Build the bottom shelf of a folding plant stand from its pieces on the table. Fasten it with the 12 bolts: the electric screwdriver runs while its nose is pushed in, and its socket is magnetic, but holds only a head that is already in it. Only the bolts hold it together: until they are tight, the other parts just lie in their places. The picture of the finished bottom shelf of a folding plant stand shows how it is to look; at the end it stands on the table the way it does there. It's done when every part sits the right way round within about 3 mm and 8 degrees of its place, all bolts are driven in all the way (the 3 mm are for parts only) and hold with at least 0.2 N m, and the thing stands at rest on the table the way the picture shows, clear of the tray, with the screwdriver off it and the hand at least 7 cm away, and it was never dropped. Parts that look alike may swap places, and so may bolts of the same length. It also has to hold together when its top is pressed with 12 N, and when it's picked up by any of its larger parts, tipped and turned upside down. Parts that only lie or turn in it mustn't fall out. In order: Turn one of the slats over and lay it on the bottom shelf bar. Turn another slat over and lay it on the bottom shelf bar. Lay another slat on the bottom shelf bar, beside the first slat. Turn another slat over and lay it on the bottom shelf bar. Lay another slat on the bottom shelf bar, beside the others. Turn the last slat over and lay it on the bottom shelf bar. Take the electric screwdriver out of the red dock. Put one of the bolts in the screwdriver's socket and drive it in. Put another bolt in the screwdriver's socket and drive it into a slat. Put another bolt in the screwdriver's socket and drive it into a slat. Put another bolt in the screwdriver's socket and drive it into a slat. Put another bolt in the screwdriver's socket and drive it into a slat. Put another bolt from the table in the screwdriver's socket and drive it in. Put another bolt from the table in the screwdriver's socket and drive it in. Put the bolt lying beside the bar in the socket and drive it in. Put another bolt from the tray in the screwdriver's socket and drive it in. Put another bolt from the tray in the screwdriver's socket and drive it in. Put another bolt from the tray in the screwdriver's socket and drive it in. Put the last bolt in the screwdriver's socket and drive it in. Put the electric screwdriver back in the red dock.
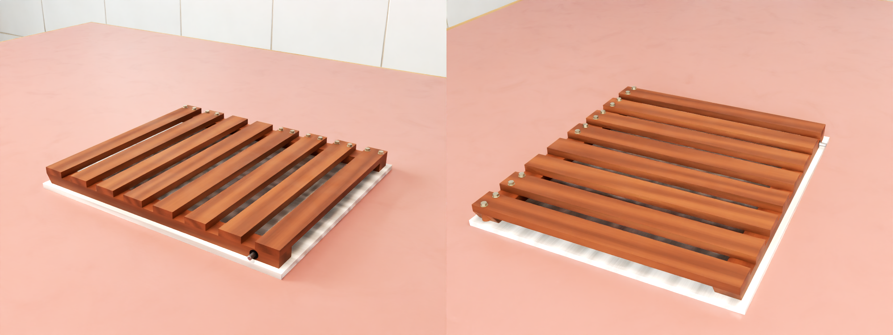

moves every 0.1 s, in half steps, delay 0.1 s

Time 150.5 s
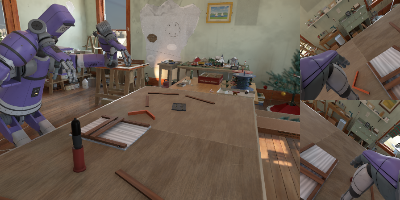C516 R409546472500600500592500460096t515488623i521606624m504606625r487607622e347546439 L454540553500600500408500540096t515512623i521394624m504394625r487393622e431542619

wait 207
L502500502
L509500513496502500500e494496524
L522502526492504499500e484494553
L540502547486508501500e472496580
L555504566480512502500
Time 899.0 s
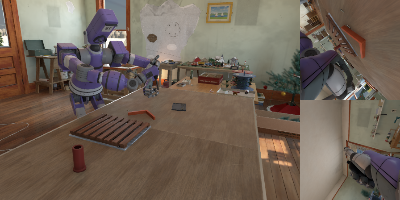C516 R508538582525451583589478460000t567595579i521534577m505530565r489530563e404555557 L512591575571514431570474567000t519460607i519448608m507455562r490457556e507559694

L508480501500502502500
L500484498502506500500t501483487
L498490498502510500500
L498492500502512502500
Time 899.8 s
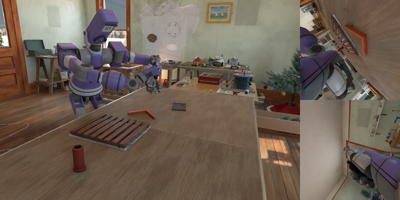C516 R508538582525451583589478460000t567595579i521534577m505530565r489530563e404555557 L515586575565516426576474560000t519460607i519448608m507455562r490457556e508552696

L498496498498496500500
Lt500483487
L498498498500498500500
L498498498500498498500
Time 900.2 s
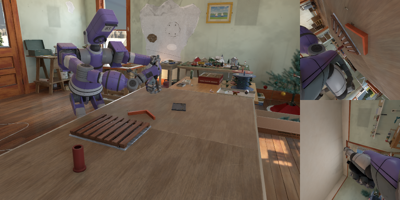C516 R508538582525451583589478460000t567595579i521534577m505530565r489530563e404555557 L515585575567516427574475562000t519460607i519448608m507455562r490457556e508553696

L498500496
L500500496500498500500
L502498498
Rr500501498 L504496502
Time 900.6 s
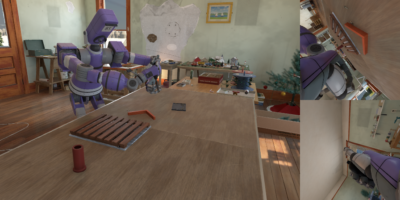C516 R508538581525451584589478460000t567595579i521534577m505530565r489530563e403555557 L515585574568515428573474563000t518460607i519448608m507455562r490457556e508554695

L504496504
L500496506498498500500
L496498506
L494500504
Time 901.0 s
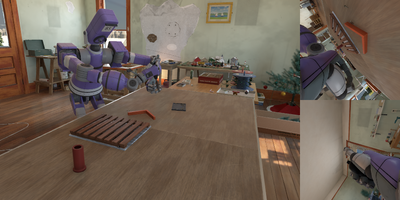C516 R508538582525451584589478460000t567595579i521534577m505530565r489530563e404554557 L516585575568515428573474564000t518460607i519448608m507455562r490457556e507554696

L494500502500498500500
L494500498
hold
L498498496
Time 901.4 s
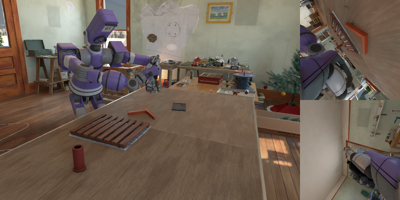C516 R508538582525451584589478460000t567595579i521534577m505530565r489529563e403554556 L515585575569515429572475565000t518460607i519448608m507455562r490457556e507554696

L500498496500498500500
L502498496i503514491
L504498498
L504498502500498498500
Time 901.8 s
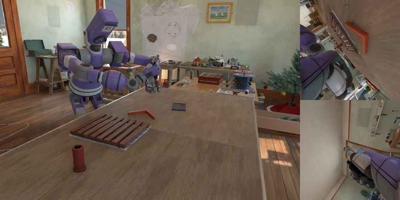C516 R508538581525452584589478460000t567595579i521534577m505530565r489529563e403554556 L515585574570515430571475566000t518460607i519448608m507455562r490457556e507555695

hold
L500498502
hold
Li503514490
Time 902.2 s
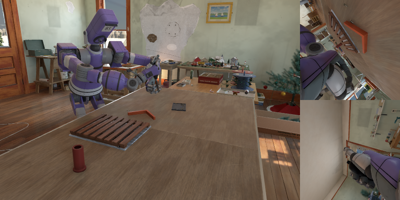C516 R508538582525451584589478460000t567595579i521534577m505530565r489529563e404554557 L515585575571514431570474566000t517460607i519448609m507455562r490457556e507555695

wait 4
Lt503483487
hold
L498498500500498500500
L498500500498490500500
L498502500496482498500
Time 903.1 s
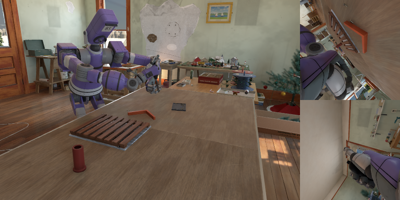C516 R508538582525451584589478460000t567595579i521534577m505530565r489529563e403554557 L515585575571514431570474566000t516460607i519448609m507455562r490457556e507555695

L498502500494476496500
L498500498494474496500
L498500498494474496500e500526470
Re502494500 L496500498494472496500
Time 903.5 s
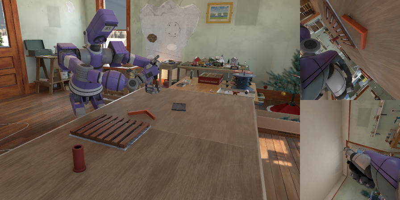C516 R508538582525451584589478460000t567595579i521534577m505530565r489529563e403555557 L515585575581510442558475578000t516460607i519448609m507455562r490457556e507561692

L498500498494478498500
L498498500496484498500
L498500500498490498500
hold
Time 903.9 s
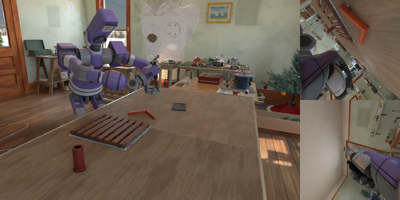C516 R508538581525451584589478460000t567595579i521534577m505530565r489529563e404554557 L515585575590506456544477587000t516460607i519448609m507455562r490457556e507565686

hold
hold
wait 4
L500500500500496500500
L500500500498486498500
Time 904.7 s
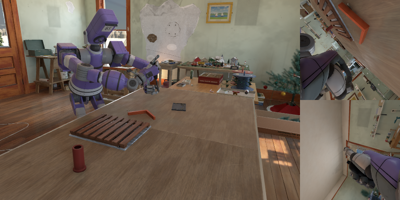C516 R508538582525451584589478460000t567595579i521534577m505530565r489529563e404554557 L515585575591506458542477588000t516460607i519448609m507455562r490457556e506566685

L500500498496478498500
L498500498494474498500i503514491
L498500498494474496500t504483487
L500500498494474496500
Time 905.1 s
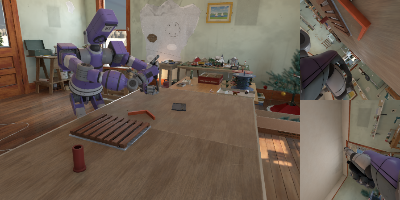C516 R508538581525451584589478460000t567595579i521534577m505530565r489529563e404554557 L515585575596503473527480594000t516460607i519448609m507455562r490457556e505571680

L500500498494476496500
L498500498496480496500
L498500500498486498500
L498500500
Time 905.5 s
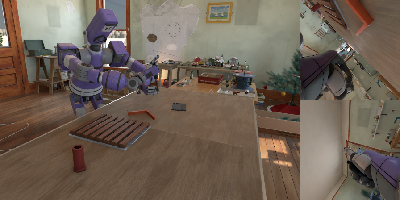C516 R508538582525451584589478460000t567595579i521534577m505530565r489529563e404554557 L516585575599499487513482598000t516460607i519448609m507455562r490457556e502578672

hold
hold
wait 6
L500498500500502500500
L500498500500500500500
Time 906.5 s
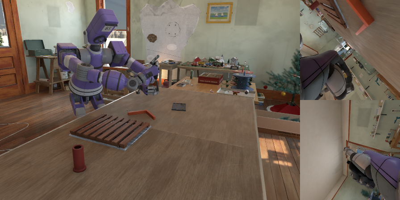C516 R508538581525451584589478460000t567595579i521534577m505530565r489529563e404554557 L516585575599499489510482598000t516460607i519448609m507455562r490457556e502578670

hold
L498498500
hold
hold
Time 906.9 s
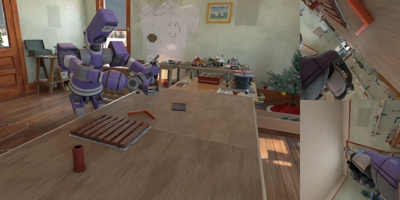C516 R508538582525451584589478460000t567595579i521534577m505530565r489529563e404554557 L516585575599499490510482598000t517460607i519448609m507455562r490457556e502578670

Lt504482486
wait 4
L500498500498494500500
L500500500496486498500
L500500498496478496500
L498498498496476496500
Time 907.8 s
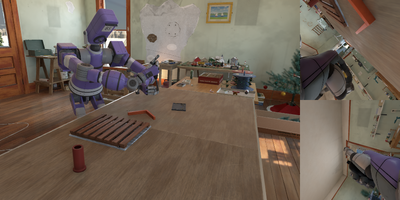C516 R508538582525451584589478460000t567595579i521534577m505530565r489529563e404554557 L516585576600499493507483598000t517460607i519448609m507455562r490457556e501580668

L498498496494474496500e484516453
L500498498494474496500
L500498498494478498500i503513491
L500498498496482498500
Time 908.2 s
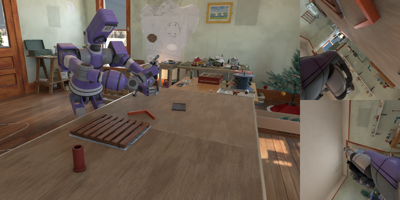C516 R508538582525451584589478460000t567595579i521534577m505530565r489529563e404554556 L516585576599495513486487598000t517460607i519448609m507455562r490457556e497584659

L498498498498488498500
L498500500
hold
hold
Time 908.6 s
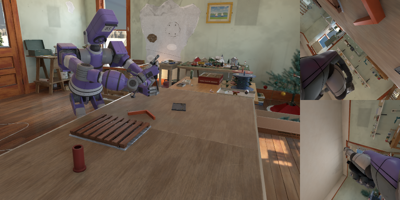C516 R508538581525451584589478460000t567595579i521534577m505530565r489529563e404554556 L516585576597495522478489597000t517460607i519448609m507455562r490457556e495585654

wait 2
L500498500
hold
L500500500
L500502500500502500500
hold
L500502500500502500500
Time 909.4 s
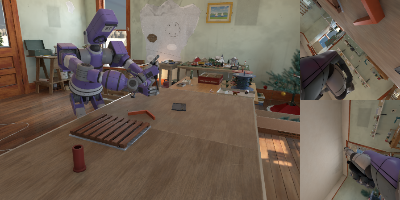C516 R508538582525451584589478460000t567595579i521534577m505530565r489529563e404554557 L516585576597495522478489597000t517460607i519448609m507455562r490457556e495585655

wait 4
Lt504482486
hold
hold
hold
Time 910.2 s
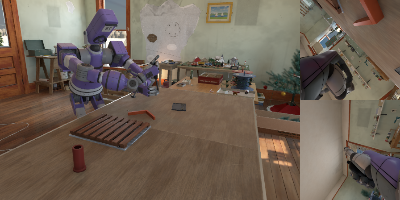C516 R508538582525451583589478460000t567595579i521534577m505530565r489529563e404554557 L516585576598495521479489597000t517460607i519448609m507455562r490457556e495585655

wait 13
L500498502500502502500i503513492
L502496502502506502500
L502494502502506500500
L500496504
L496498504
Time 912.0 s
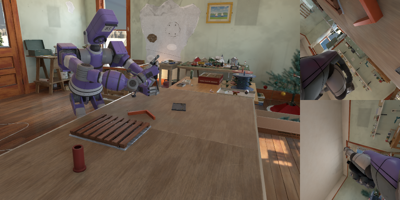C516 R508538582525451583589478460000t567595579i521534577m505530565r489529563e404554557 L516584576598495518482488598000t517460607i519448609m507455562r490457556e496585657

L494500502
L494500500
L494502496500498500500
L496500494
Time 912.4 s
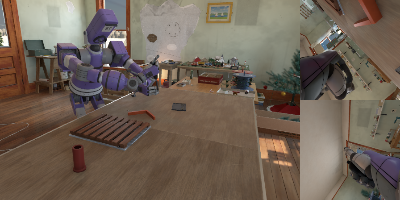C516 R508538582525451584589478460000t567595579i521534577m505530565r489529563e404554556 L515584577598495517482488598000t517460607i519448609m507455562r490457556e496585657

L501498492
L506498494498498500500
L508498497
L508498501
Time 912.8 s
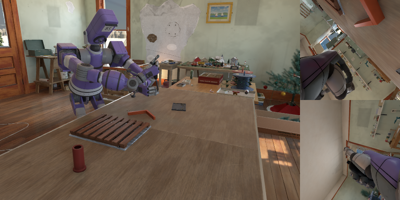C516 R508538581525451584589478460000t567595579i521534577m505530565r489529563e404554556 L515585575598495518481488598000t518460607i519448609m507455562r490457556e495585655

L506496504
L502498506
L497500508500498500500
L496500506
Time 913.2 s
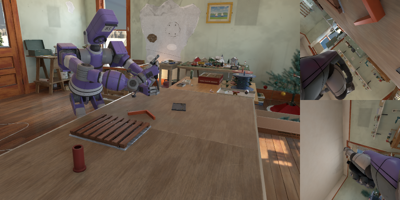C516 R508538582525451584589477461000t567595579i521534577m505530565r489530563e404554557 L516584576598495519480489597000t518460607i519448609m507455562r490457556e496585656

L494500502500498500500
L494502500
L496502498
L500500496500498500500
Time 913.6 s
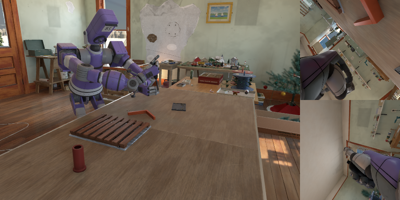C516 R508538582525451583589478460000t567595579i521534577m505530565r489529563e404554557 L515584576598495520479489597000t518460607i519448609m507455562r490457556e495586656

L502500496
hold
L502498500
hold
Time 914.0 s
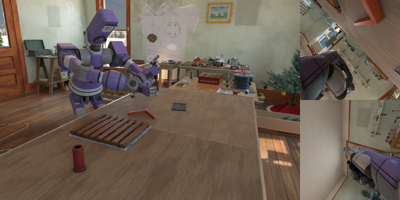C516 R508538581525451583589478460000t567595579i521534577m505530565r489529563e404554557 L515585576598495521478489597000t518460607i519448609m507455562r490457556e495586655

L500498500498498500500
hold
L500500500500500500500
hold
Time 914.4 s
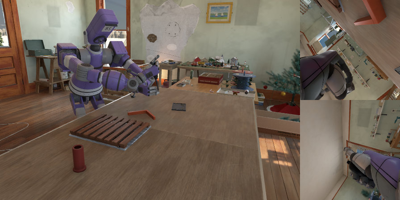C516 R508538582525451583589478460000t567595579i521534577m505530565r489529563e404554557 L516584576597495522477490597000t518460607i519448609m507455562r490457556e494586654

hold
hold
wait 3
L500500500500502500500t503482485
L500502500
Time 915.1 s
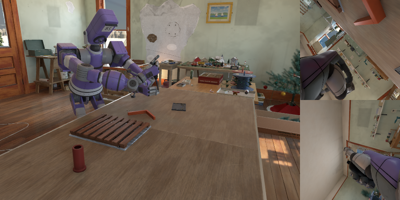C516 R508538582525451583589478460000t567595579i521534577m505530565r489529563e404554557 L516584576597495522478490597000t518460607i519448609m507455562r490457556e495586655

L500502502500502500500
hold
L500500500
hold
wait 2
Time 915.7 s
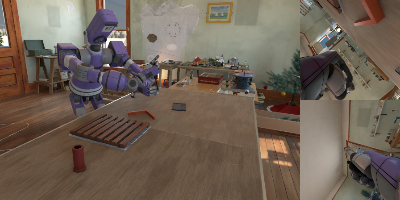C516 R508538582525451583589478460000t567595579i521534577m505530565r489529563e404554557 L516585576598495520479490597000t518460607i519448609m507455562r490457556e495586655

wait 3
L500500500502502500500
L500498502502508502500
L500496502504516502500
L498496502504522502500
L498498502506524504500e523478538
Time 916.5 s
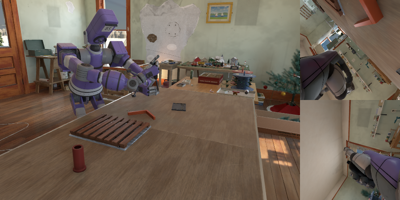C516 R508538581525451583589478460000t567595579i521534577m505530565r489529563e404554557 L516584576599496514485488598000t518460607i519448609m507455562r490457556e496585658

L500498502506526504500
L500498502504524504500
L500498502504520502500
L500498502504514502500
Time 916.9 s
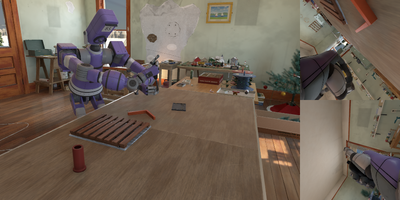C516 R508538582525451584589478460000t567595579i521534577m505530565r489529563e404554556 L515584576600498496503484599000t518460607i519448609m507455562r490457556e501580667

hold
L500498500500502500500
hold
hold
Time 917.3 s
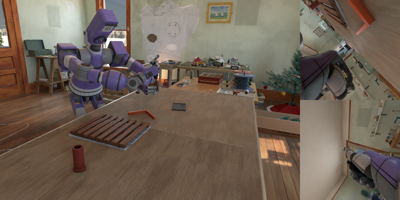C516 R508538582525451584589478460000t567595579i521534577m505530565r489529563e404554556 L515584575599499490510482598000t518460607i519448609m507455562r490457556e502578670

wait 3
L500498500500502500500
L500500500502510502500
L500500502504518504500
L500500502506524504500
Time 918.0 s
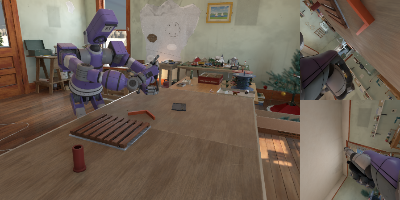C516 R508538581525451584589478460000t567595579i521534577m505530565r489529563e404554556 L515584575599499488511482598000t518460607i519448609m507455562r490457556e502578671

L500500502506528504500
L500498502506528504500
L500498504506526504500
L500498504504522502500
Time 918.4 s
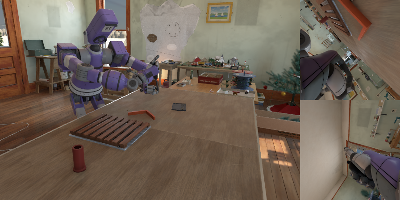C516 R508538582525451584589478460000t567595579i521534577m505530565r489529563e404554556 L515585575595504468532479592000t518460607i519448609m507455562r490457556e505571680

L500498502502514502500
L500498500502508502500
hold
hold
